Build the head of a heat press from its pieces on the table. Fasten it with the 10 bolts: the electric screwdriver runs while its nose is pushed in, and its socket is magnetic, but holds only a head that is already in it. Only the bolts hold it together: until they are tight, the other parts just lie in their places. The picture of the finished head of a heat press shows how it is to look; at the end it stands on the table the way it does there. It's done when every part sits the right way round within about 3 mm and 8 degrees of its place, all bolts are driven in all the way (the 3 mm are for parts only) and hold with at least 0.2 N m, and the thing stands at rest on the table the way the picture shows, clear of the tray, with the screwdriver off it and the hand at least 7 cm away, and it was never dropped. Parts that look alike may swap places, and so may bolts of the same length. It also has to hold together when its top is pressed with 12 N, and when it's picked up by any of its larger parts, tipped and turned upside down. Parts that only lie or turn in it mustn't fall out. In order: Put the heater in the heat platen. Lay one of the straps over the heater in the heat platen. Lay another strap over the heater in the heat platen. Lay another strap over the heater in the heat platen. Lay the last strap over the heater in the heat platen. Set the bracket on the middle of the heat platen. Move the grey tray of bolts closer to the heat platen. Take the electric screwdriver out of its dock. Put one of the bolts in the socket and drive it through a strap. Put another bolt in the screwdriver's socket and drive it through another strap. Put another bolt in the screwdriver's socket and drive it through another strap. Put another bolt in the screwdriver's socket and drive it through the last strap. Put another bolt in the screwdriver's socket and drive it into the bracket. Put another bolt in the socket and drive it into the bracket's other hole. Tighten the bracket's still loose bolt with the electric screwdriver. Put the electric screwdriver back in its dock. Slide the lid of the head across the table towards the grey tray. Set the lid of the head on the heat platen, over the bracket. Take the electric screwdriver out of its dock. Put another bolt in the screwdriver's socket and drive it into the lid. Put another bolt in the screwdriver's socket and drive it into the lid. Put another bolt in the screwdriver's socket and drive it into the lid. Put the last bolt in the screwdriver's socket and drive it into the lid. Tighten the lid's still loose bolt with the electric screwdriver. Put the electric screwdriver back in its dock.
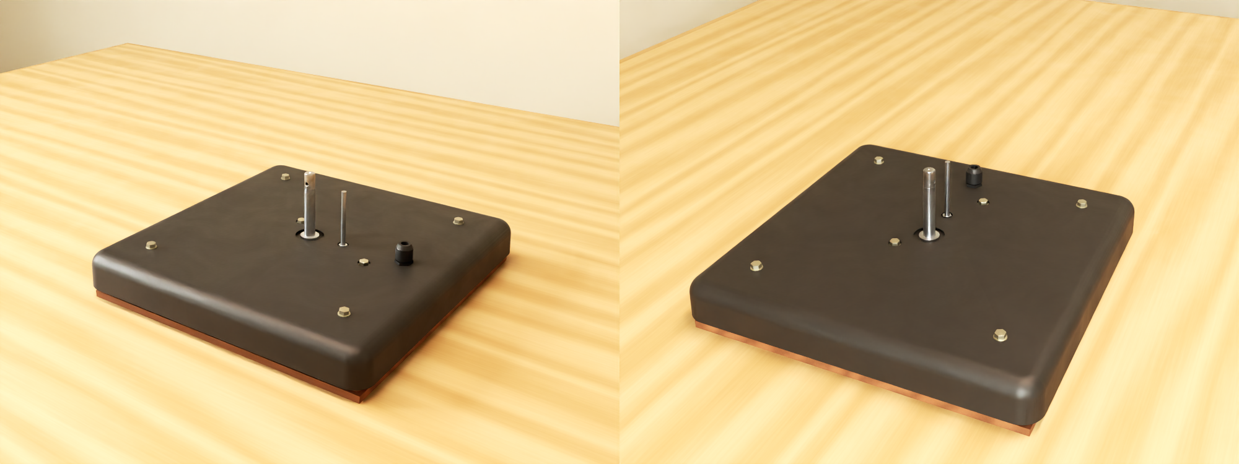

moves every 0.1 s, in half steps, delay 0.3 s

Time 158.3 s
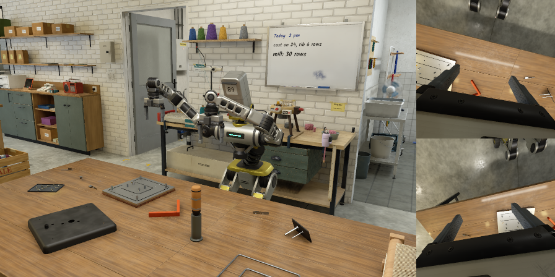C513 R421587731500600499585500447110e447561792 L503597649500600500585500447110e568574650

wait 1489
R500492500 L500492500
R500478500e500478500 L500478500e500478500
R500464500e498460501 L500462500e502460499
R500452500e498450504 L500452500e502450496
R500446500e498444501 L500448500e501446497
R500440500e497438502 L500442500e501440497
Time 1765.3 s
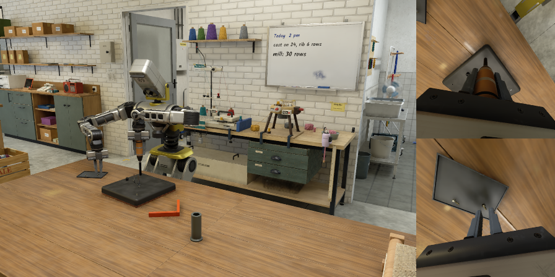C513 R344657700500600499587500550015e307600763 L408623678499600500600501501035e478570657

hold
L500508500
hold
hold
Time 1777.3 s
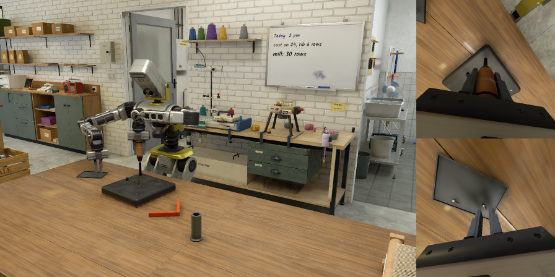C513 R344657700500600499587500550015e307600763 L408624678500600500600500501035e478570657

R502518499500480500500 L466442498
R500520500500490500500 L437442496
R500516500500496500503 L418442494
R500508500 L414440496
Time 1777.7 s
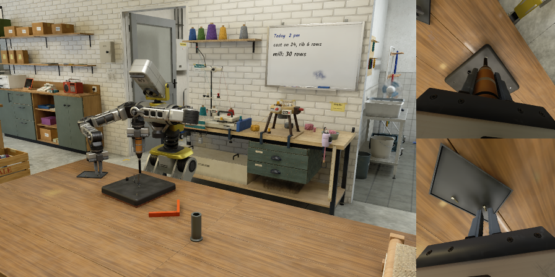C513 R344660700500600499579500562012e308601763 L407618678499600500600501502035e477567658

R500502500500500500485 L417438497
L419440496
R500502500 L421444495
L422446494
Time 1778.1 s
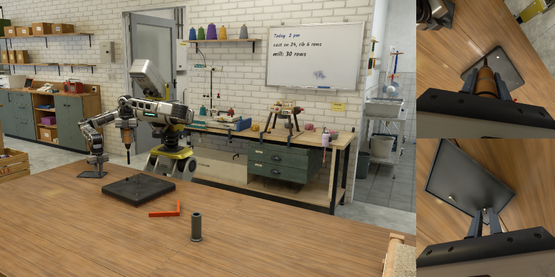C513 R344663700500600499575500566015e308602763 L391605677500600500600500501035e460561659

R500502500 L433454494
L449466495e453478531
L471480496
L488490497
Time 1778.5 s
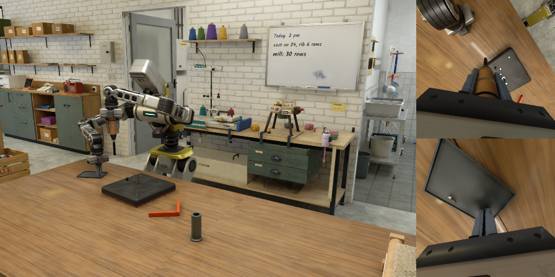C513 R344663700500600500575500566003e308602763 L373592676500600501600500501035e442555665

hold
hold
hold
hold
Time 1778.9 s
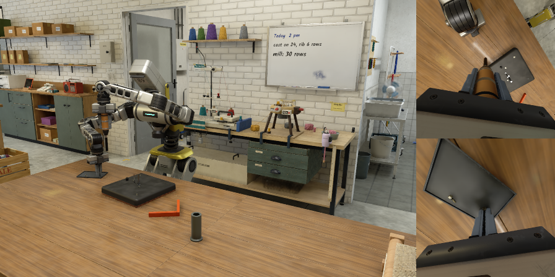C513 R344663700500600500575500566003e308602763 L366587675500600500600500501035e435552670

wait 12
R500494500
R499476498
R501458497502502499500
R504446498506508495500
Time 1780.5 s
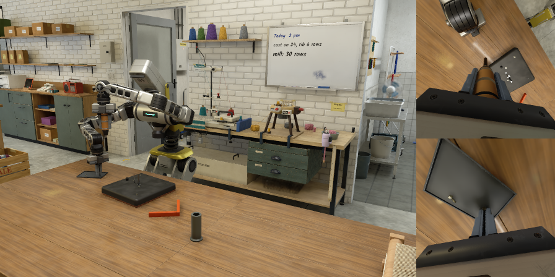C513 R344663700500600500575500566003e308602763 L366587675499600500600501501035e435552670

R507454497511516490500
R509474496514522487500
R511492495517526485500
R511496495517526485500
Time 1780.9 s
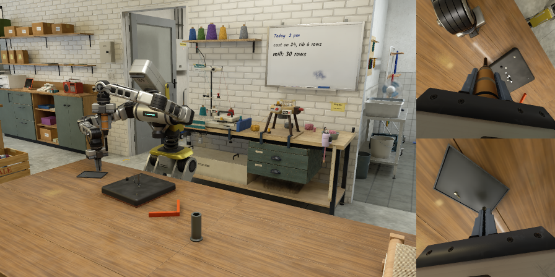C513 R345653700503600502578496562003e308599762 L366587675499600500600501501035e435552670

R511496495517526485500
R510496493517528485500
R512496492517528483500
R513496494517526483500
